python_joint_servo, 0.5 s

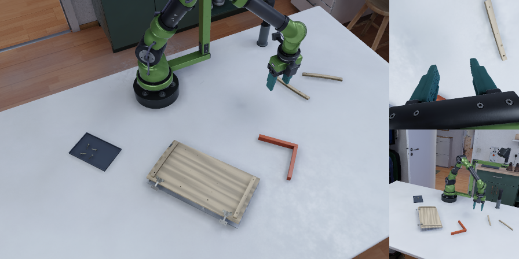R joints -49 27 6 95 -19 69 35, 249 357 116, -5 0 -100, -1 100 0, 55. Camera 854 -260 967, -53 26 -81, 45 90 0
arm.servo_j([-0.862, 0.479, 0.105, 1.666, -0.340, 1.213, 0.613])
arm.gripper.move(0.055)

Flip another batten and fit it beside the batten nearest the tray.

arm.servo_j([-0.938, 0.630, 0.305, 1.525, -0.476, 1.247, 0.674])
